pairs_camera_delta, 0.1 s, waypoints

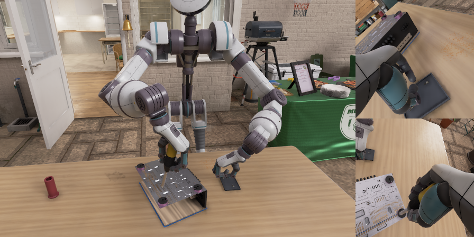R -31 158 840, -27 81 52, 88 43 -21, 24, tips 21 34 153, 34 77 154, 9 80 154. L 234 297 1156, 1 91 42, 100 0 -2, 0, tips 24 -44 133, 27 -72 136, 9 -54 93. Base. Camera 782, -1 -91 -42

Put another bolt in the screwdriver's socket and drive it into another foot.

R: position x=+15 y=+29 z=+0 rotation rx=-0.1 ry=+0.1 rz=-0.4 grip=-16 thumb thumb_x=+4 thumb_y=+32 thumb_z=-11 index index_x=-3 index_y=-16 index_z=-5 middle middle_x=+0 middle_y=-15 middle_z=-6 | L: position x=+0 y=+0 z=-1 rotation rx=-0.4 ry=-0.2 rz=-0.1 thumb thumb_x=+0 thumb_y=+0 thumb_z=+0 index index_x=+0 index_y=+0 index_z=+0 middle middle_x=+0 middle_y=+0 middle_z=+0 | base forward=+0 left=+0 turn_left=+0.0
